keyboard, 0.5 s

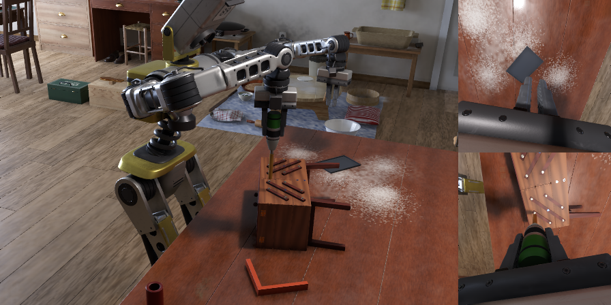R 133 552 1364, 0 100 0, 100 0 -5, 37. L 379 620 1817, -1 100 0, -87 0 50, 12. Base. Camera 885, 1 41 91, 100 -2 0

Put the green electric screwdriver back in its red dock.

R> a49 f5 s65 x37
